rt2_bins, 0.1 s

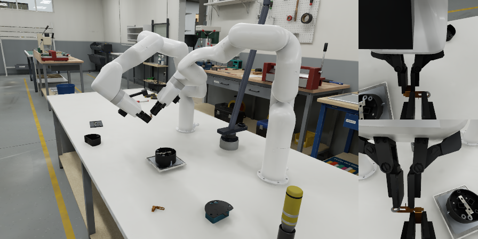R 427 -139 949, -74 20 -64, 32 94 -8, 8. L 375 -135 982, 55 -27 -79, -32 -94 10, 9. Camera 909 894 1305, -52 -80 -30, -84 54 3

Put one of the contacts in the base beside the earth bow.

0 128 128 128 128 128 128 255 129 128 127 128 128 128 228
